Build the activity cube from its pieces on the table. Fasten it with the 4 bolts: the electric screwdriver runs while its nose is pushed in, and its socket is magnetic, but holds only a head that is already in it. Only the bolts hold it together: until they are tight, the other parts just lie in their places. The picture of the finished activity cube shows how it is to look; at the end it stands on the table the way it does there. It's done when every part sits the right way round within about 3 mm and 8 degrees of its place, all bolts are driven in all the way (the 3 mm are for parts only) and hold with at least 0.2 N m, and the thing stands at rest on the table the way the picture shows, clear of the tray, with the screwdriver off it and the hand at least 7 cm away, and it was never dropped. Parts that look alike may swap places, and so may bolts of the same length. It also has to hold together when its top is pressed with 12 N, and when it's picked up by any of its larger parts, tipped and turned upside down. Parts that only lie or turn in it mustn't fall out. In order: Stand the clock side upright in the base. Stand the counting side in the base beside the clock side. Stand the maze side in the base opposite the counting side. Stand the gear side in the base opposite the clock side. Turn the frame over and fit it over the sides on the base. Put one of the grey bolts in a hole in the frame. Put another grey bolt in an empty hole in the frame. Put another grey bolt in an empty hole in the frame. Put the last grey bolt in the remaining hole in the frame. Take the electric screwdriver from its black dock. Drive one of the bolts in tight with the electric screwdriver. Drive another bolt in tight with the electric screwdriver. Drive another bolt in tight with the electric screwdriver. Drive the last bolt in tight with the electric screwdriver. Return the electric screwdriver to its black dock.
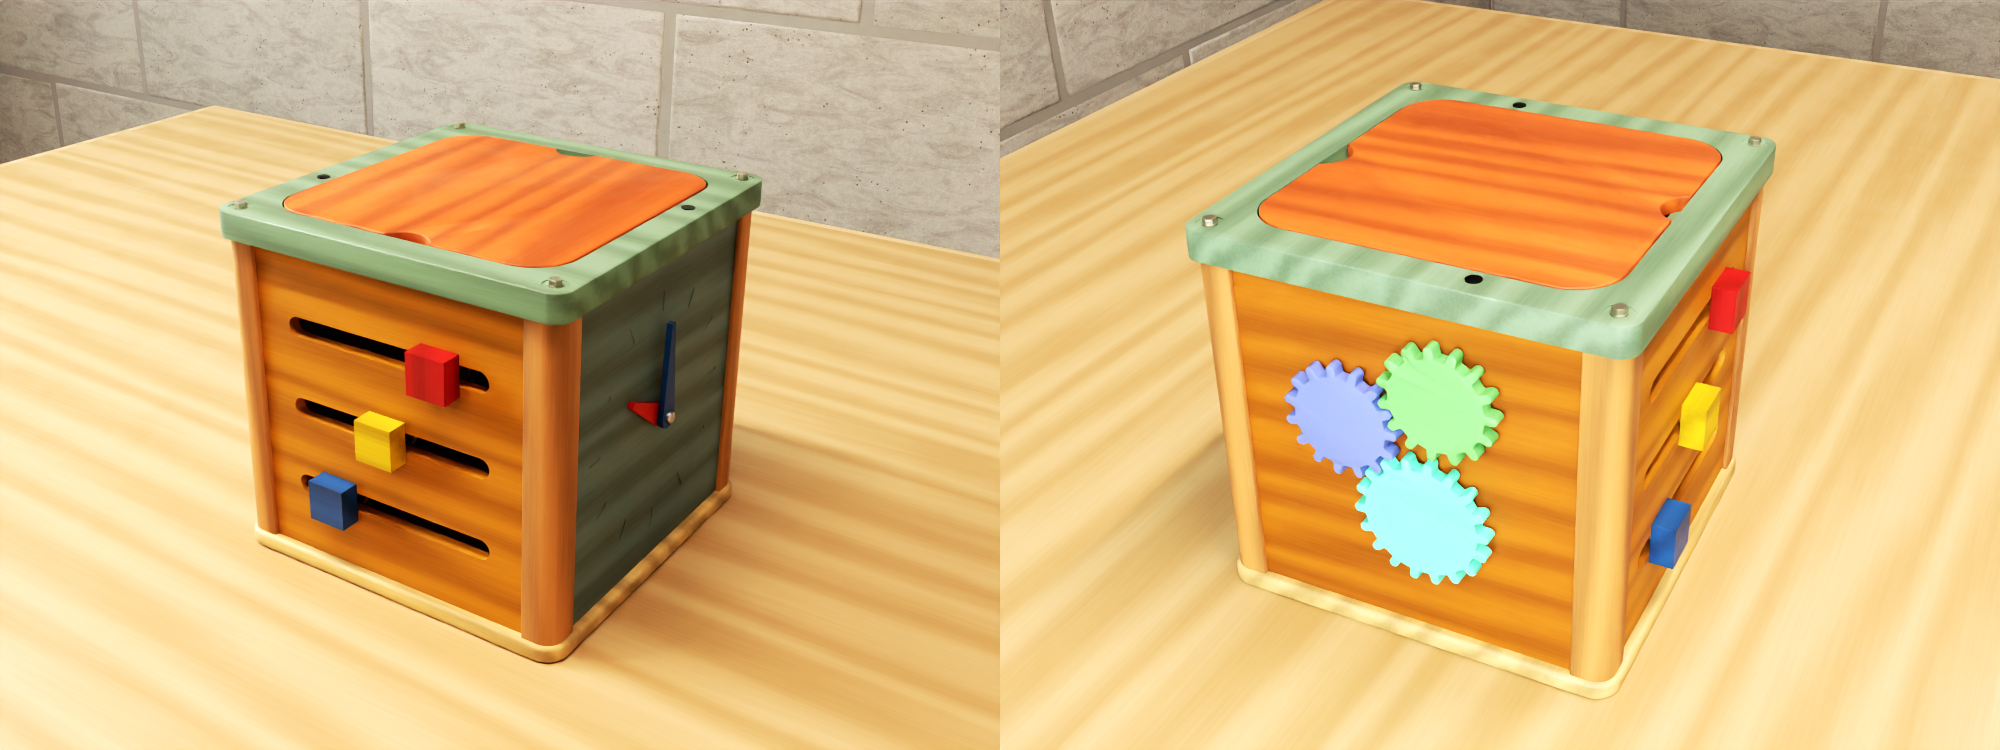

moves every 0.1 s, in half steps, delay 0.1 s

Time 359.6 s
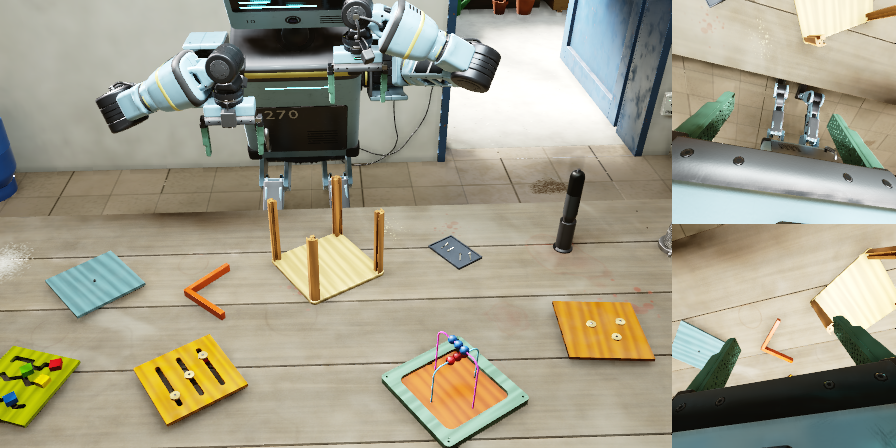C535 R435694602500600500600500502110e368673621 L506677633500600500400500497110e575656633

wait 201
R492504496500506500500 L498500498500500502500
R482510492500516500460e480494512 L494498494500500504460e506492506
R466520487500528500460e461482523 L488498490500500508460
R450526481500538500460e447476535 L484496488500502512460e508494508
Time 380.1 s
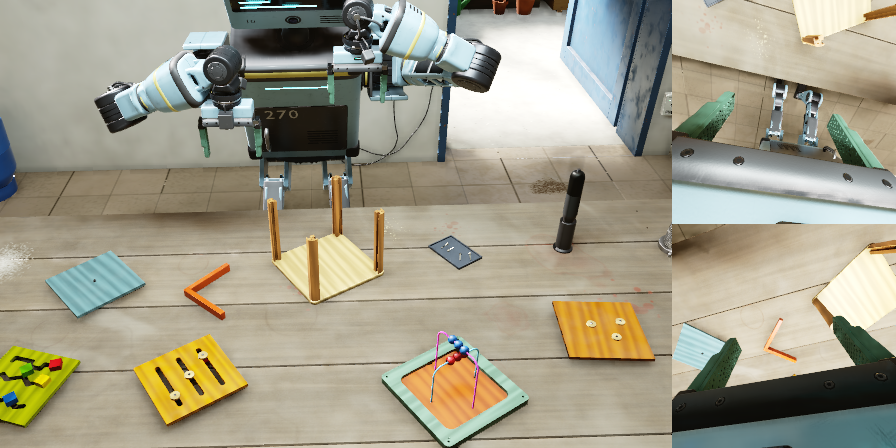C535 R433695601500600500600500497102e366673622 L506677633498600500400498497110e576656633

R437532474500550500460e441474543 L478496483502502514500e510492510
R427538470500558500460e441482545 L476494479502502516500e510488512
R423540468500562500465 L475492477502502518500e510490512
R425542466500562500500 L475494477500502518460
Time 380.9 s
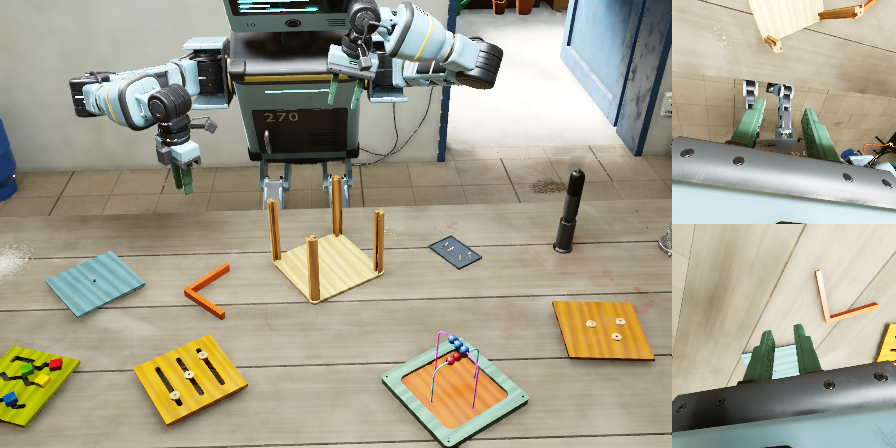C535 R403712589500600500564500423023e345672638 L496675624475597502403475500037e578656635

R423544472500562500500 L477498477502502518500
R423540472500560500500 L477494477502502518500
R423540470500562502500 L475494477500500518500
R425538470500562502500 L474494479500500518500
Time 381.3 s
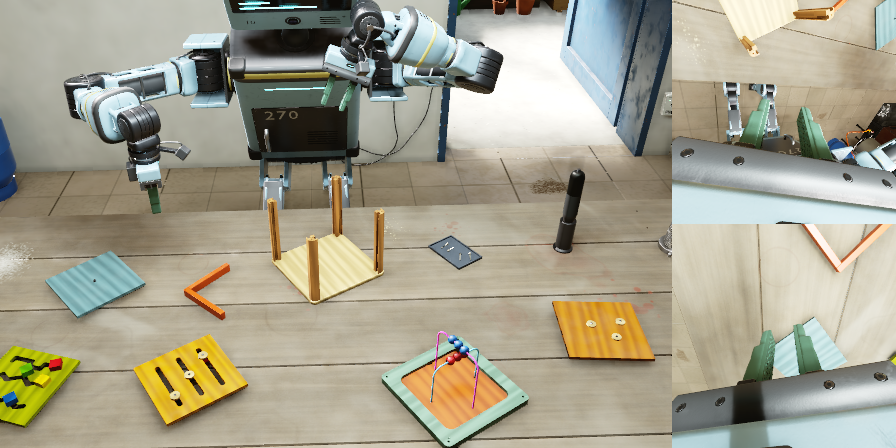C535 R386720582500600500523500403023e339675643 L491673619462592503408462501034e578659634

R425538468500560500500 L476494479500502518500e496526488
R425538466500560500500 L477494477500502518500
R425540466498562500500 L475496477500502520500
R427544468498560500500e500526498 L475496477500502518500
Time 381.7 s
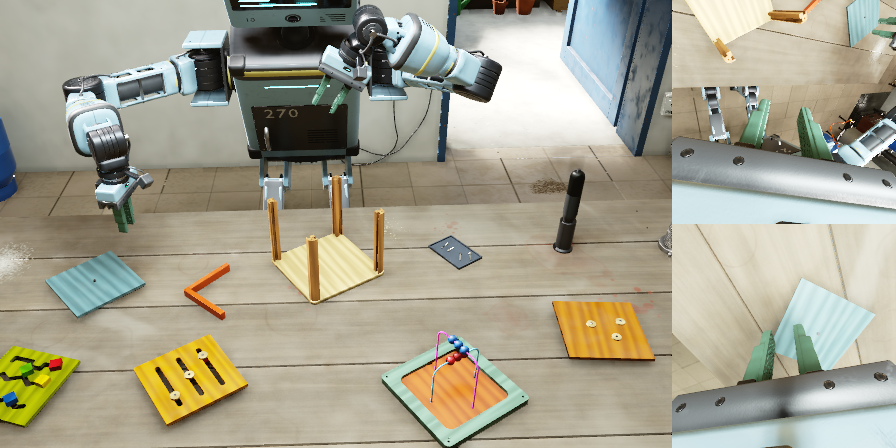C535 R369728575500600500476500403023e338678645 L485672614450586503414450502034e577663631

R429542470500556502500 L477492477500502518500
R435544472500552502500 L475492477500500518500
R451548475498542500500 L477492477500500518500
R466552483498530500500 L477494477500502518500
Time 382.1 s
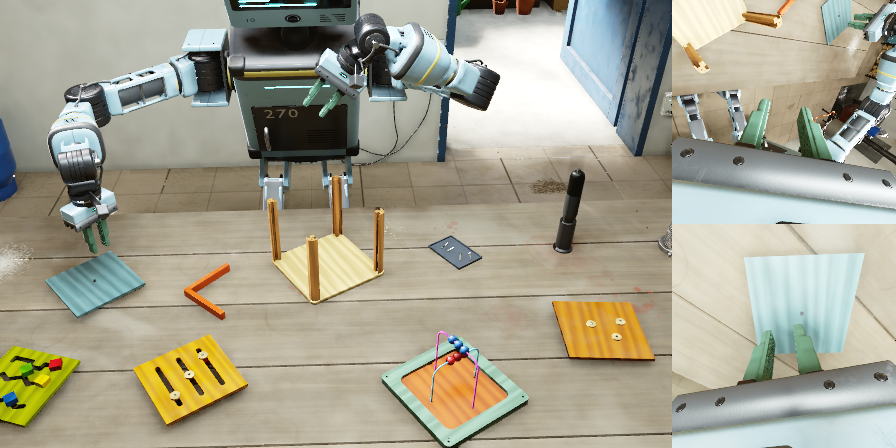C535 R355737570500600501441500419023e338683644 L480671610440580504420440503034e575667630

R482552492500516502500 L478494481500502516500
R494548496 L482494484500500514500
R498536498 L486496488500500510500
R500522500498500500500 L492500494500500506500
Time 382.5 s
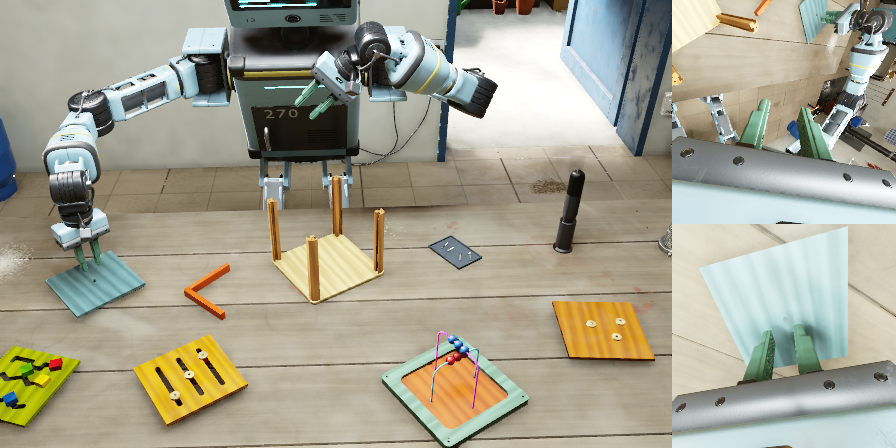C535 R349748567500600500427500432023e340687643 L475669606430572504429430504034e574671628

R500510500 L496498498500500504500
R500502500500500500500
R500500500 L500500500
hold
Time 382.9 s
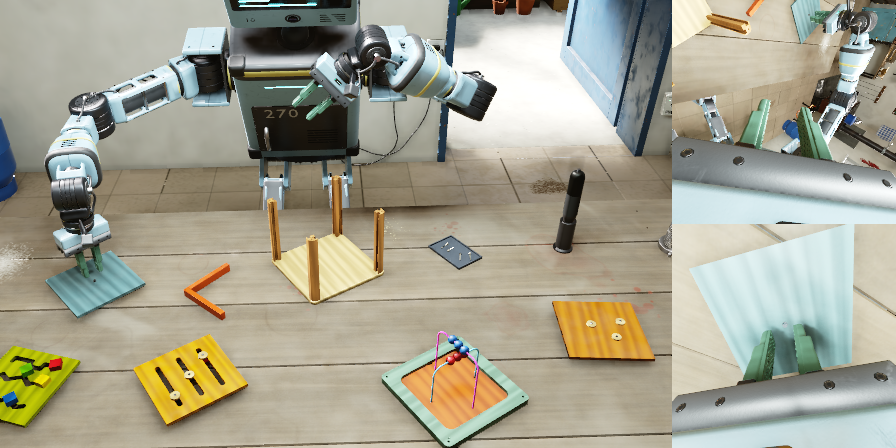C535 R349752567500600500426500432023e340688643 L474669604427568504432427504034e574673628

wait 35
R500502500
R500506500
R498510498
R498514498
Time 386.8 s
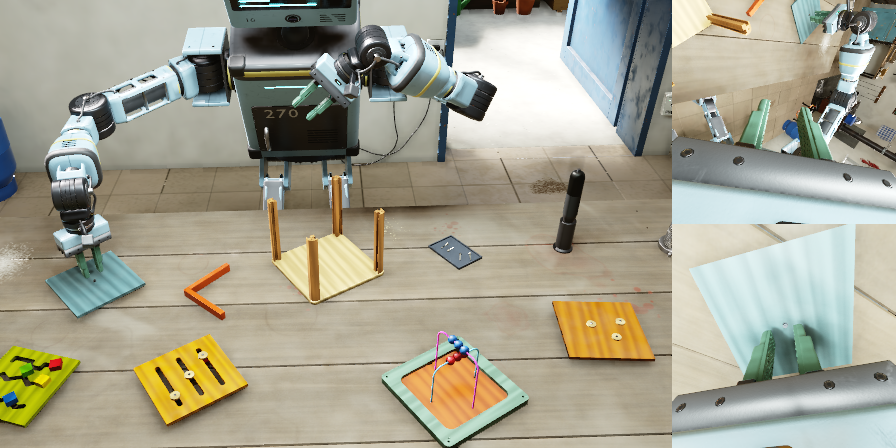C535 R349753566500600500426500432023e340688643 L474669604427568504432427504034e574673628

R498518498
R500520498
R500518498
R500514498
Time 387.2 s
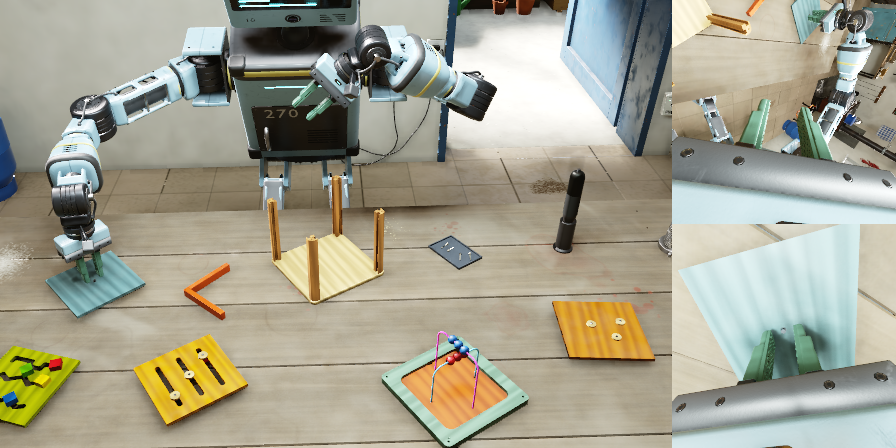C535 R348757566500600500426500432023e341690642 L474669604427568504432427504034e574673628

R500510500
hold
R500504500
hold
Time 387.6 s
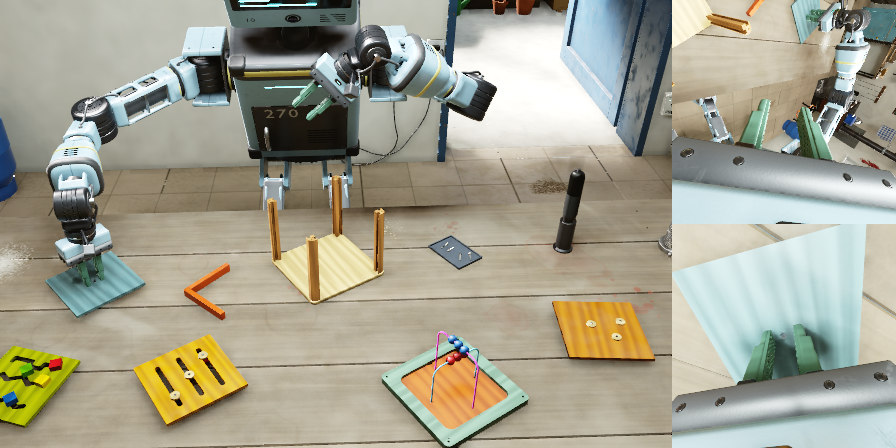C535 R348759566500600500427500432023e341691642 L474669604427568504432427504034e574673628

R500504500502500500476
hold
hold
hold
hold
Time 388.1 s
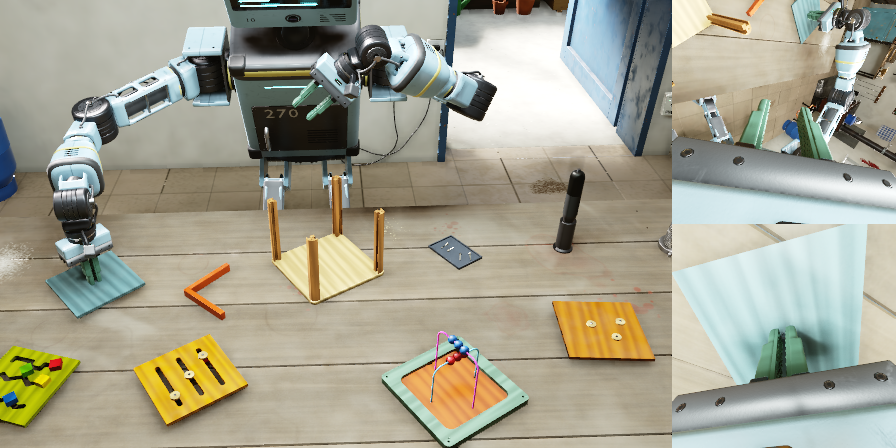C535 R349759566500600501427500432006e342691641 L474669604427568504432427504034e574673628

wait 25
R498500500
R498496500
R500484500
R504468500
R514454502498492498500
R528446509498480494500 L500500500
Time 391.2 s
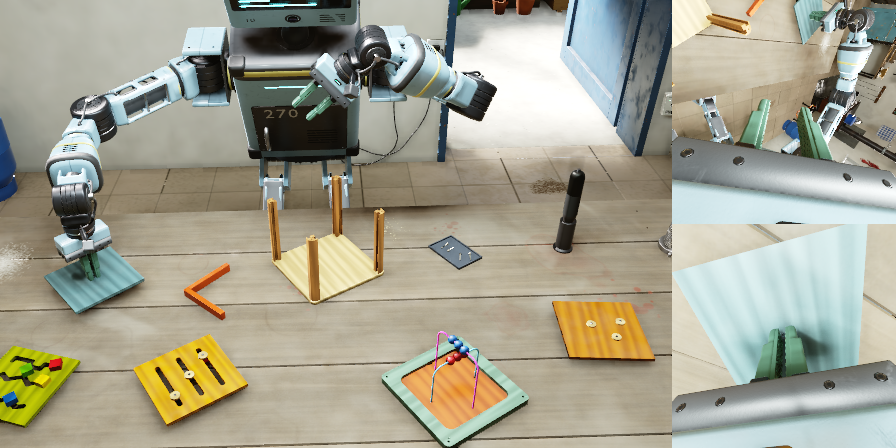C535 R349754566500600500427500432006e341690642 L474669604427568504432427504034e574673628

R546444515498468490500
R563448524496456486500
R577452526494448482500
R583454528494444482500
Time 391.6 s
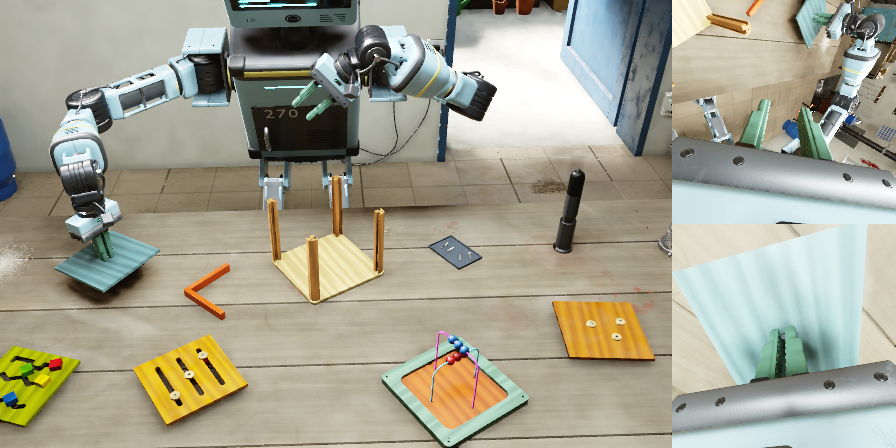C535 R360743570508600498449503414006e338686645 L474669604427568504432427504034e574673628

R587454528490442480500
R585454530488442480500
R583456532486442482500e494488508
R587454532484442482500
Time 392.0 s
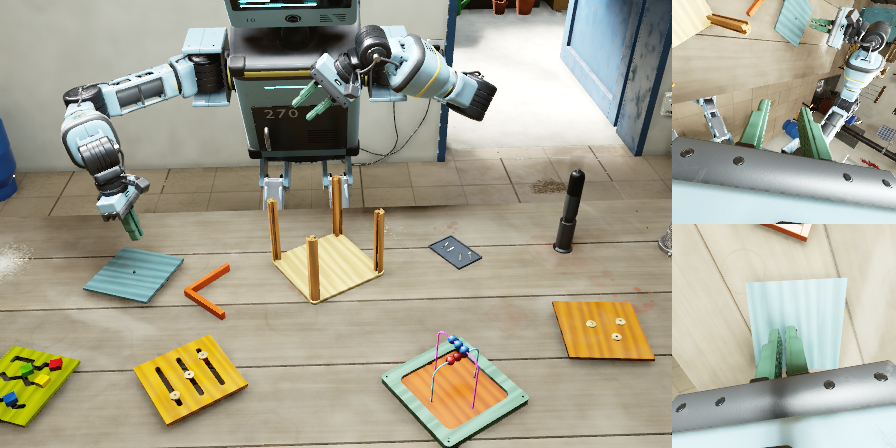C535 R379732576523597497490500400001e336685648 L474669604427568504432427504034e574673628

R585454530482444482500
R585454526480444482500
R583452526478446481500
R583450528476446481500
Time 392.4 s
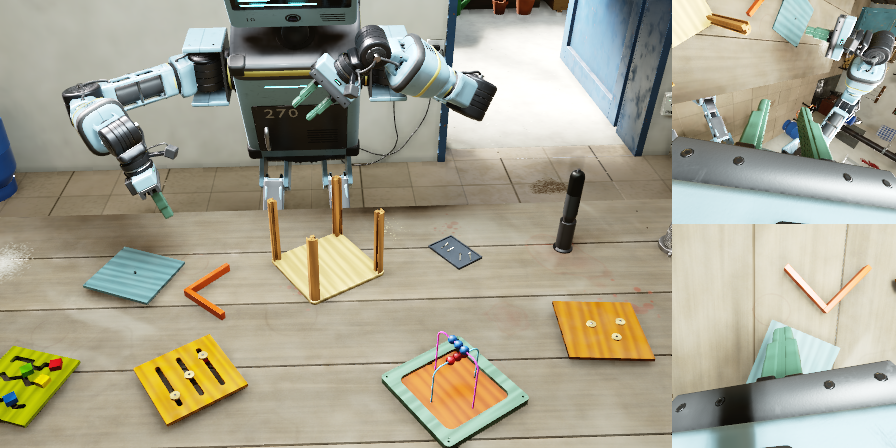C535 R398722582537593496532484407000e336683648 L474669604427568504432427504034e574672628

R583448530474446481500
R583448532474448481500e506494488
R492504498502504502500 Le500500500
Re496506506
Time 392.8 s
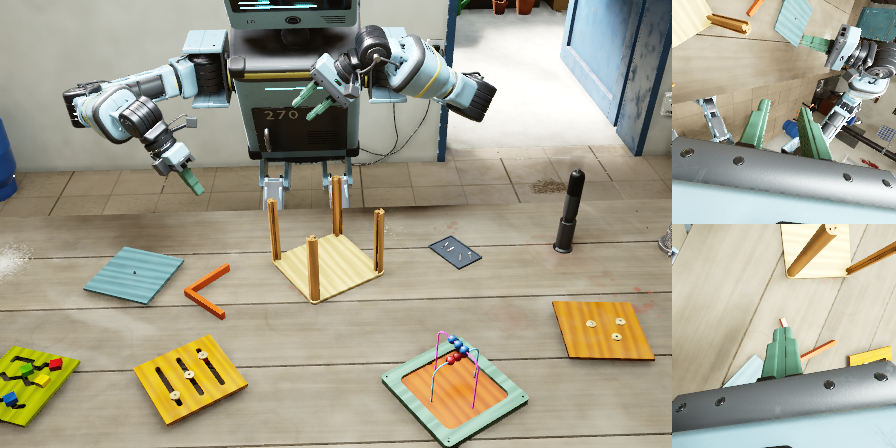C535 R415712588549587496559464428000e337682646 L474669604427568504432427504034e573673628

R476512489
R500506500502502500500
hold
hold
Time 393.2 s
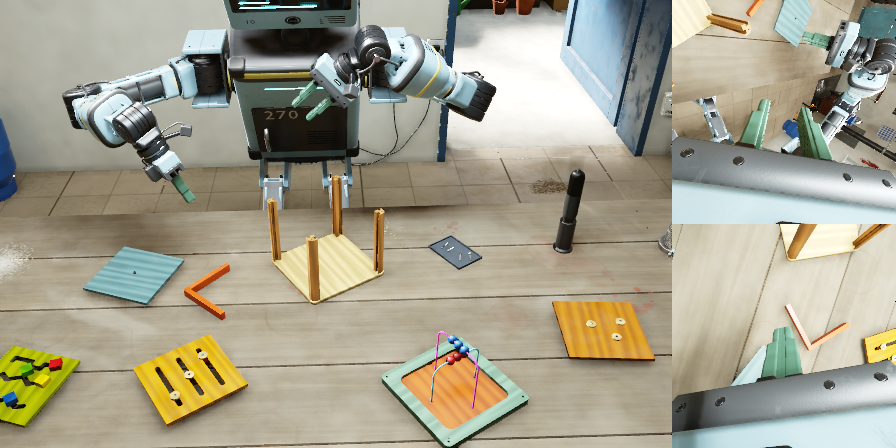C535 R409715586545589496551471419000e336683647 L474669604427568504432427504034e573673628

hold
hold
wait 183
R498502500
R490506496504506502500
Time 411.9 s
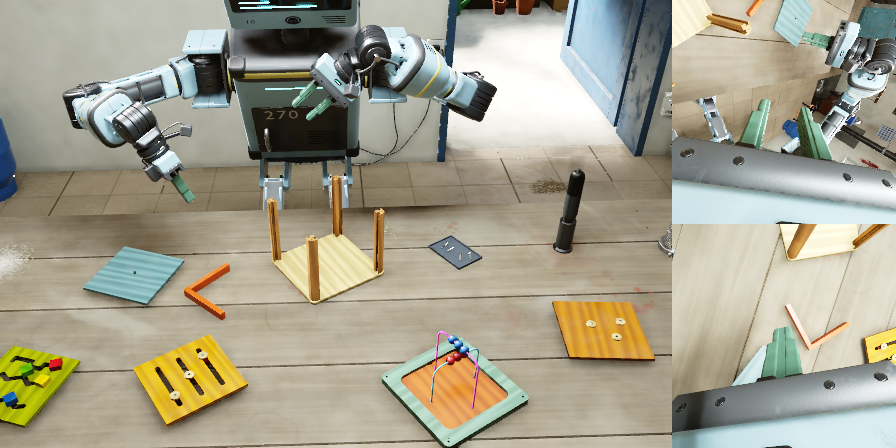C535 R409715586544589496551471419000e336683647 L474669604427568504432427504034e574673628

R478514491508516506524
R462526487512526512500
R446534481516536518500
R433544474517546522500
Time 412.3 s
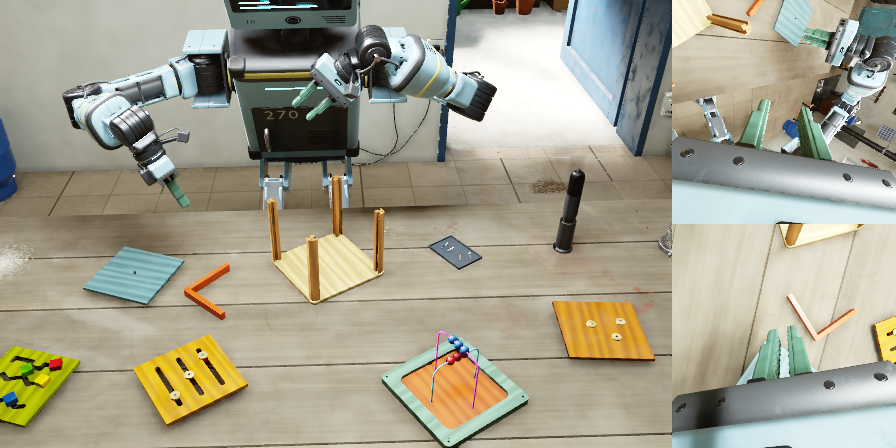C535 R404719584540592496543478412017e336683647 L474669604427568504432427504034e574673628

R425550472517552524500
R421552472517556526500
R423550472515556528500
R427552476511554526500
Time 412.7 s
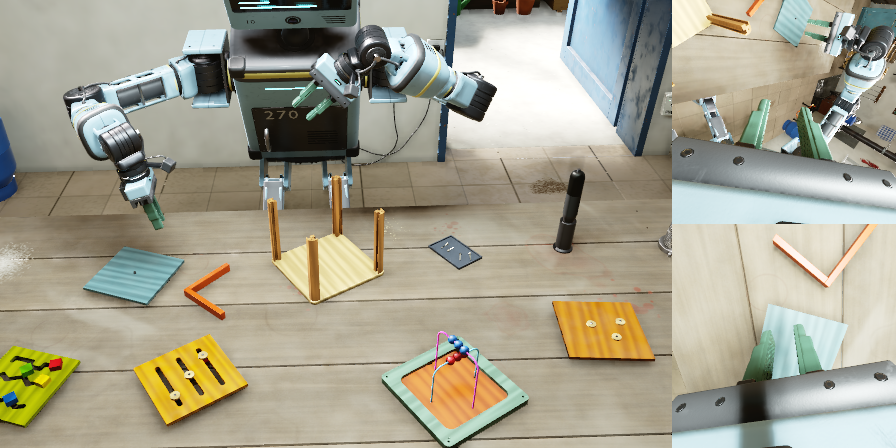C535 R388729579521598497508495400024e337684646 L474669604427568504432427504034e574673628

R434556480507548524500
R446558485504538520500e504506494
R462556489502526514500
R480552494500514508500
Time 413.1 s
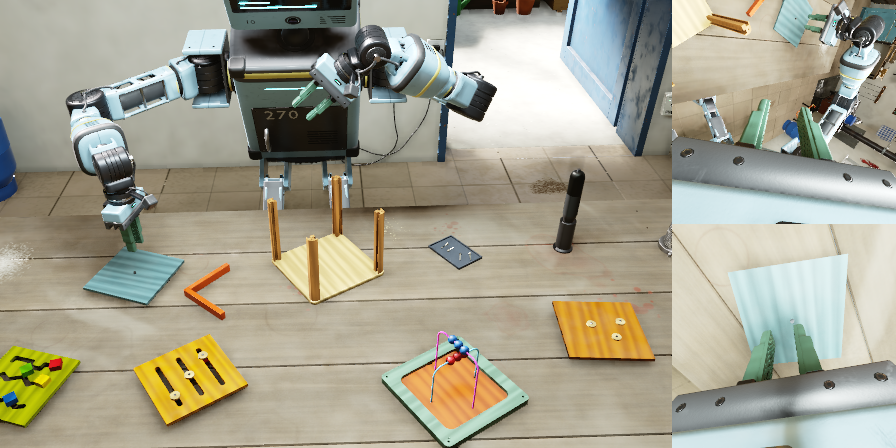C535 R373741574503600500473501404024e339686644 L474669604427568504432427504034e573673628

R494548496500506502500
R500536498
R500522500 L500500500
hold
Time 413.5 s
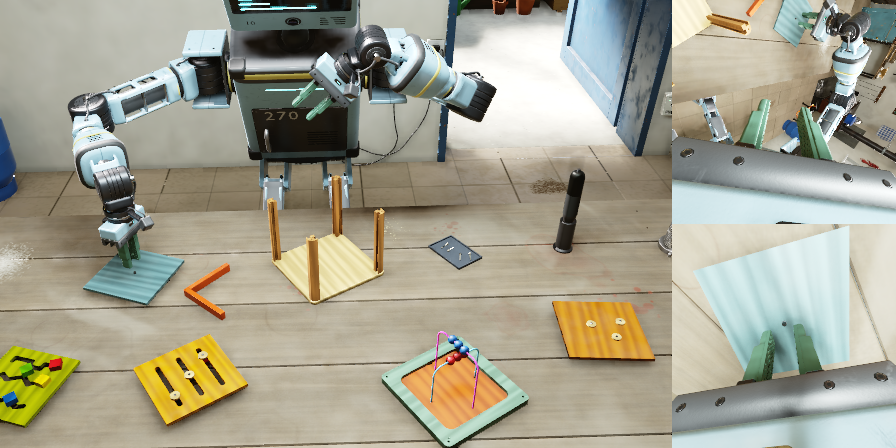C535 R371751573500600500466500406024e339689643 L474669604427568504432427504034e573673628

hold
hold
hold
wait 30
R500504500
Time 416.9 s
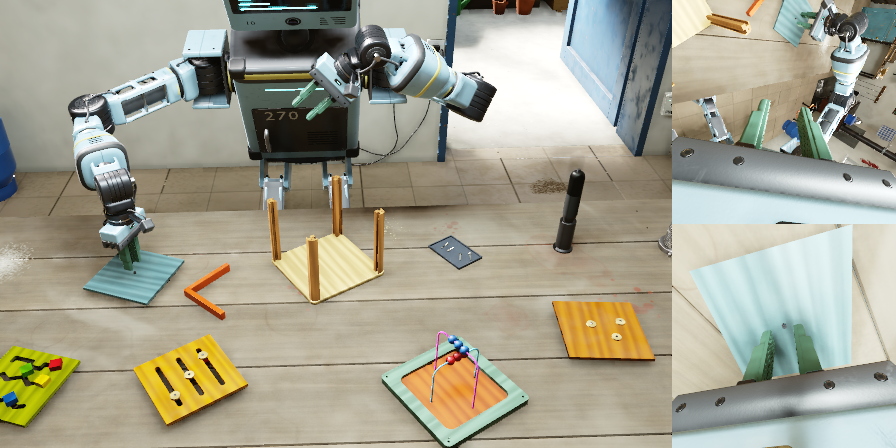C535 R371752573500600500466500406024e339690643 L474669604427568504432427504034e573673628

R500508500500500502500
R500514500
R502518500
R500520500
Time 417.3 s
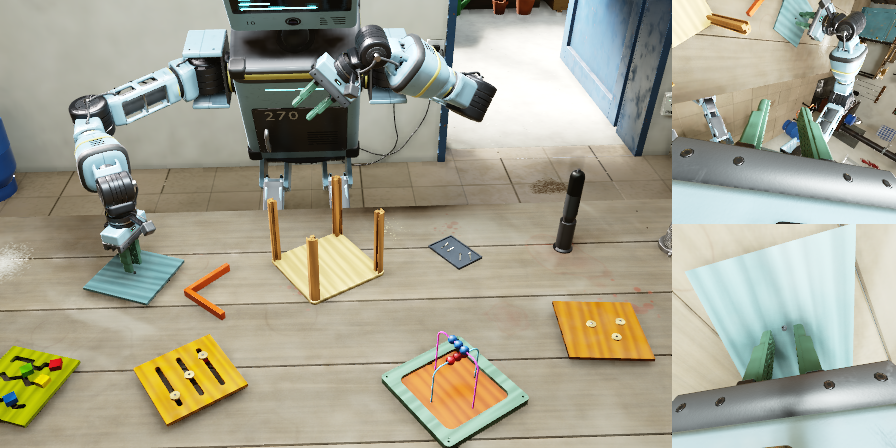C535 R371755573499600500467500406024e340690643 L474669604427568504432427504034e573673628

R500520500500500502500
R500516500
R500512500
R498508500
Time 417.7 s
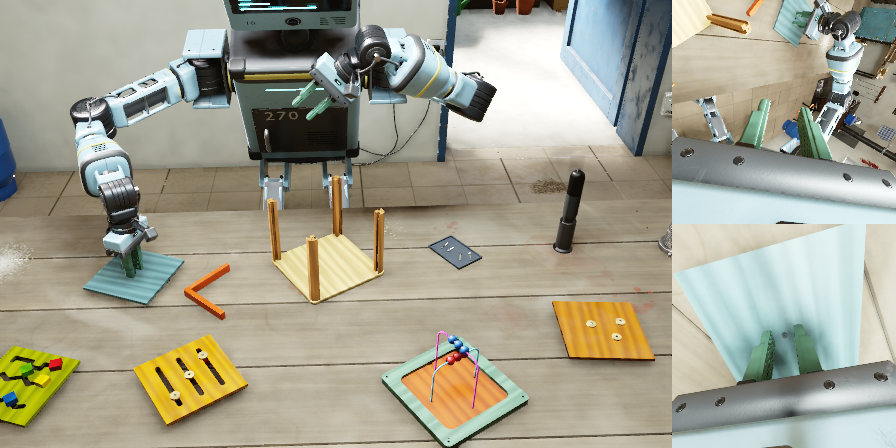C535 R371758573498600500467499406024e340692643 L474669604427568504432427504034e573673628

hold
hold
R498504500500500500476
hold
hold
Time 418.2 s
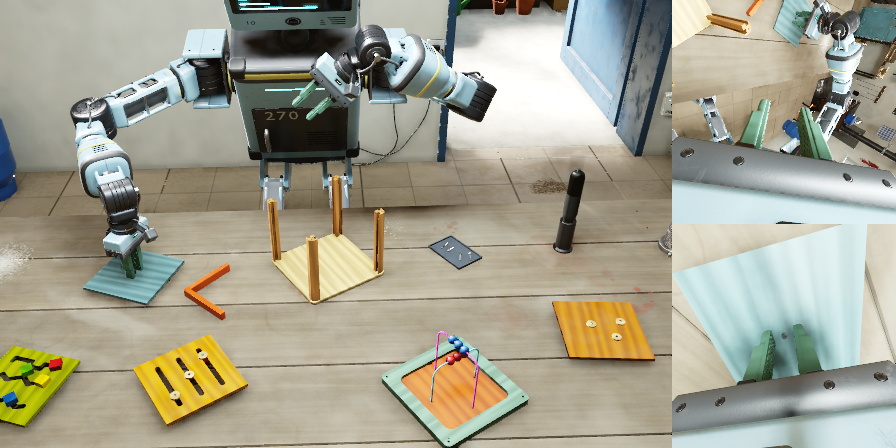C535 R371759573499600500467499406016e340692643 L474669604427568504432427504034e573673628

hold
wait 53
R500500502
R500494502
R500486500
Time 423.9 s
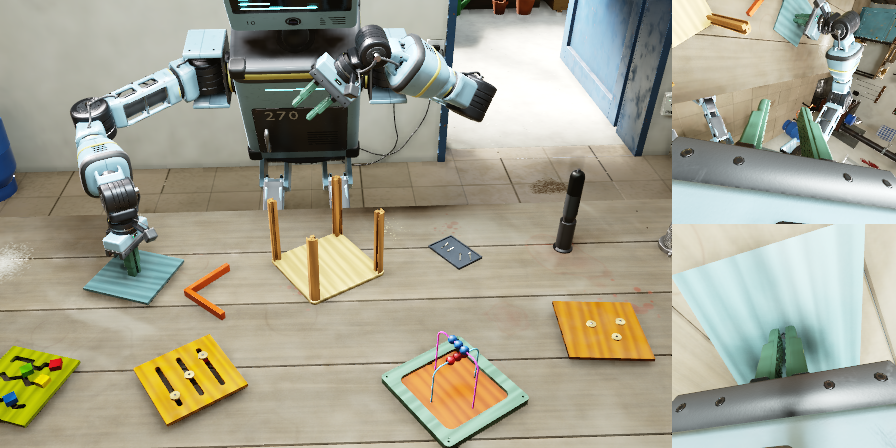C535 R371759573499600500467499406006e340692643 L474669604427568504432427504034e573673628

R500476498
R500472500
R500474500
R500480498
